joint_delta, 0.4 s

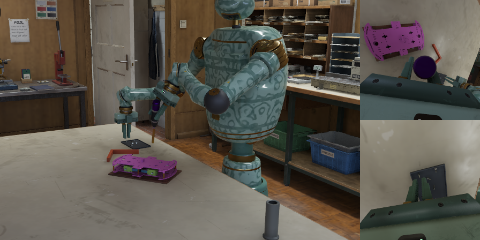R joints 10 44 -4 91 80 -112 -52, 389 -458 39, -1 0 -100, -100 -3 1, 10. L joints 66 12 -76 115 75 -115 145, 422 -52 232, 45 -25 -86, 20 -91 37, 31. Torso joints 365. Base. Camera 1178 1574 626, -46 -86 -23, -88 47 1

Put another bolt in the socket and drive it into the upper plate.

R502496496492491508486500 L500500501501501499501490
